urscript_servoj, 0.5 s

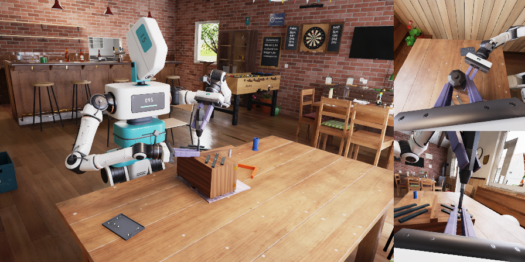R joints 28 33 -39 111 -97 31 -37, 507 32 988, 42 90 -11, 91 -43 0, 12. L joints 91 31 -60 89 -80 87 166, 514 32 1119, 15 -56 -82, -97 -26 0, 34. Torso joints 340. Base. Camera 1385 -744 1457, -72 63 -30, 65 76 4
servoj([0.4836, 0.5784, -0.6807, 1.9288, -1.6847, 0.5375, -0.6394]) # right
rq_move(232) # right
servoj([1.5832, 0.5407, -1.0451, 1.5608, -1.4000, 1.5103, 2.8994]) # left
rq_move(187) # left
set_torso([0.340])
set_base([0.000, 0.000, 0.0000])

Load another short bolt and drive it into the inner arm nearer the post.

servoj([0.4141, 0.7314, -0.6003, 2.0129, -1.5503, 0.5722, -0.7234]) # right
rq_move(226) # right
servoj([1.5927, 0.5551, -1.0348, 1.5651, -1.3862, 1.5253, 2.8984]) # left
rq_move(207) # left
set_base([0.000, 0.000, -0.0002])
